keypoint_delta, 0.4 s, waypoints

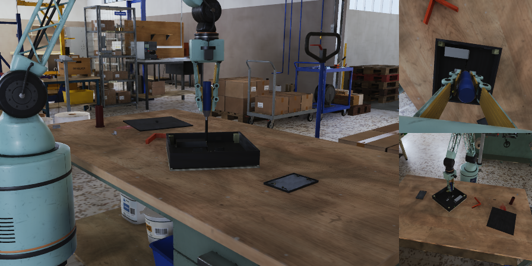R 28 223 1485, 1 100 1, 99 -1 12, 31. Base. Camera 419, 0 22 98, 100 0 0

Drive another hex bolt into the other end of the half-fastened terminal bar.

R432498406532501504471501497 B500500500
